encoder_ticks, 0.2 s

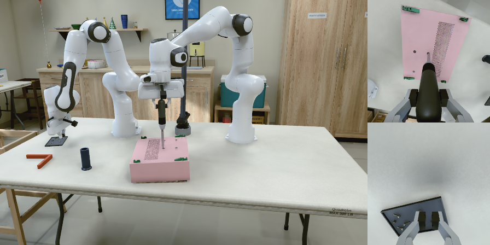R joints -19 13 -29 157 28 18 -166, 278 -656 54, -3 8 -100, 100 3 -2, 10. L joints 47 5 -7 117 1 58 60, 495 -6 303, 0 0 -100, 34 -94 0, 33. Camera 1748 316 617, -94 -17 -29, -17 99 -1
1828,2197,1721,3832,2361,2255,157,10,2586,2107,1964,3376,2056,2708,2726,33

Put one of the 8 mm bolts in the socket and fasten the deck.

1754,2215,1777,3838,2407,2190,19,10,2586,2106,1964,3375,2055,2710,2727,0
